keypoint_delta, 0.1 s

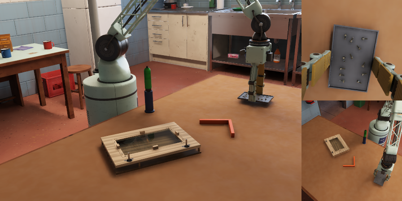R 487 530 1451, 0 100 1, 58 -1 81, 95. Base. Camera 574, -2 35 94, 100 5 0

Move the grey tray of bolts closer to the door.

R479496484518500500477502498 B500500500
